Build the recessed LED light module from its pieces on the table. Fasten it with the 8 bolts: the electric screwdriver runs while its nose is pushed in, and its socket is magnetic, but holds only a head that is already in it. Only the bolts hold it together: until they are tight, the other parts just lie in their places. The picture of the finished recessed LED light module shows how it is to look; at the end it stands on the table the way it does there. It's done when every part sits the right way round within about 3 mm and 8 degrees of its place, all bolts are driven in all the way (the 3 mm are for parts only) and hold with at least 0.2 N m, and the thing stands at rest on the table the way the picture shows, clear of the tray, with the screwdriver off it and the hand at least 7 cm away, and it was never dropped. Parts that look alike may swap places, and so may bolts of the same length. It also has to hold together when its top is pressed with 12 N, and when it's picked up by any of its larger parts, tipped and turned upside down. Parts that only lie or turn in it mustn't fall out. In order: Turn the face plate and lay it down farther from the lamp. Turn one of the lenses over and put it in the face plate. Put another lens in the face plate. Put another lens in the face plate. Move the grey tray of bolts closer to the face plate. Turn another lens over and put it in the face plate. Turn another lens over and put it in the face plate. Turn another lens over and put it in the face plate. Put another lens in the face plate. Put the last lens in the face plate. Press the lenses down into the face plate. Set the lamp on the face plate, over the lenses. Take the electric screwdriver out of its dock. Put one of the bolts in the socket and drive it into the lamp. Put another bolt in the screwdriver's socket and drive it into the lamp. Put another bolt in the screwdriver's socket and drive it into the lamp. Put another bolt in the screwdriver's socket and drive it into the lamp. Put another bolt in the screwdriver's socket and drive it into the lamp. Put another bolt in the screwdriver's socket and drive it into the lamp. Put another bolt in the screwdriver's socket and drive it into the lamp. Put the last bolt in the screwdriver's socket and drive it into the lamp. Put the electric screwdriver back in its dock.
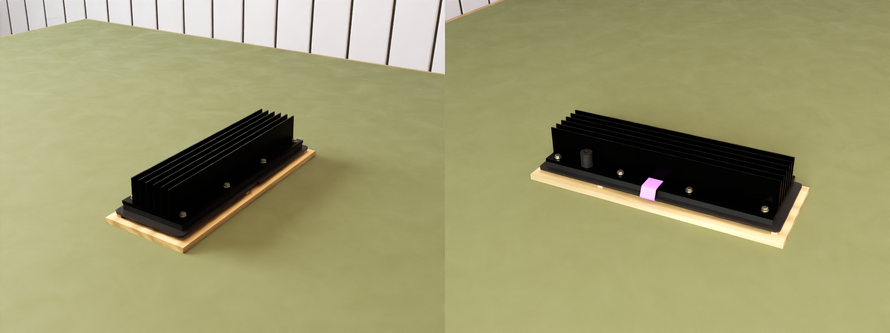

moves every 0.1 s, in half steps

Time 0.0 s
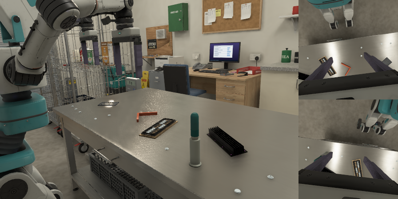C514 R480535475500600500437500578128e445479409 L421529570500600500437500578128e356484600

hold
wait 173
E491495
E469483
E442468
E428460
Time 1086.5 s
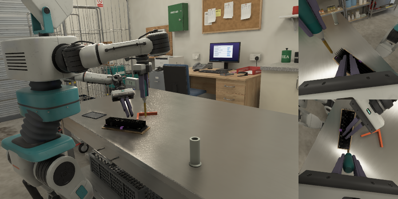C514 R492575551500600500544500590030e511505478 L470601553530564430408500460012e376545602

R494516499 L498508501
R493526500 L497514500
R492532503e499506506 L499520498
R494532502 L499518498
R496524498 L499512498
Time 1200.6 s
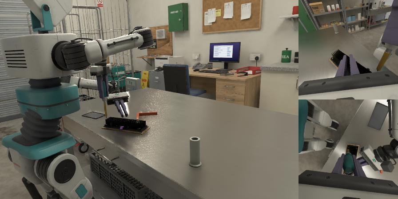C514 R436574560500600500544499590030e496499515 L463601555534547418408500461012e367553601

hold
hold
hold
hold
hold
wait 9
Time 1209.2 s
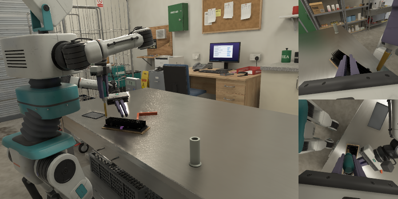C514 R436574560500600500544499590030e496499515 L463601555534547418408500461012e367553601

hold
hold
hold
hold
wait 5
R498504501 L500502500
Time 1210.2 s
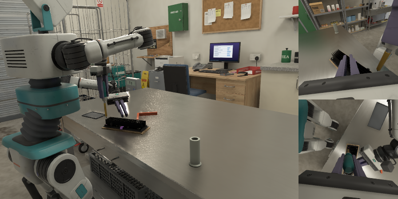C514 R436574560500600500544499590030e496499515 L463601555534547418408500461012e367553601

R497512502 L500508500
R492524503 L499514498
R491532504 L499520498
R492534503 L500522500
R498526504 L500516500
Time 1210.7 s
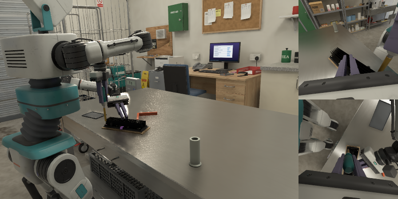C514 R434581561501600500544500590030e494503518 L463605555534546418408500461012e368554599

R501518502 L500510500
R503510500
R503506500
R503502500
R503502500
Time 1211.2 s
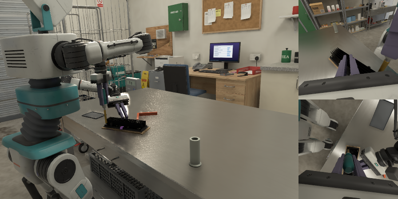C514 R435585561500600500544500590030e495505518 L463605555535545418408500461012e368554599

R501500504
hold
R497498500
R498500497
R502500496
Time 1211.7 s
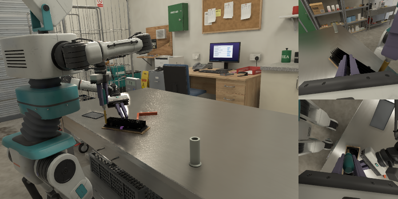C514 R434585561501600500544499590030e494505518 L463605555535545418408500461012e368555599

R503498498
R502498503
R499498506498500501500
R497498502
R496498498
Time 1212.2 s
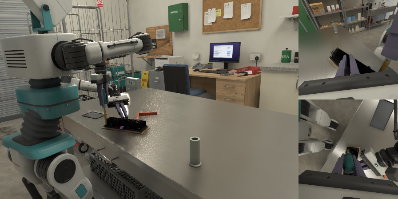C514 R434585562500600500544500590030e494505518 L463605555535545418408500461012e368555599

R499500496
R503500498
R504500502
R502500503
R500500503
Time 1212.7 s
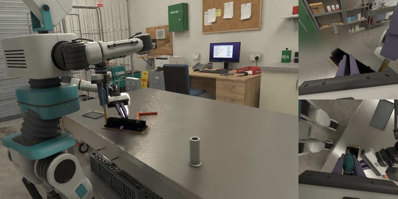C514 R435585562500600500544500590030e495505518 L463605555535545418408500461012e368555599

R497502500
R499504498
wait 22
R500500500
R500504500
R500506500
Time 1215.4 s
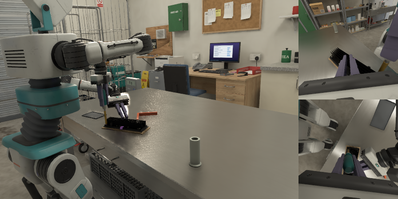C514 R435586561500600500544499590030e495506518 L463605555535545418408500461012e368555599

R500508500
R500512500
R500512500
R500512500
R500512500
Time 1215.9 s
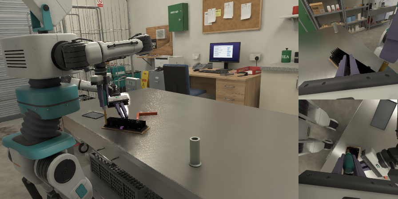C514 R435587562500600500544500590030e495506518 L463605555535545418408500461012e368554599

R500512500
R500514500
L498510501
hold
hold
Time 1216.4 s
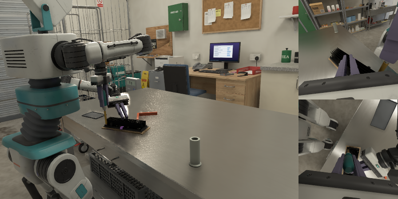C514 R435587562500600500544500590030e494507518 L463605555535545418408500461012e368555599

hold
R500514500
hold
hold
hold
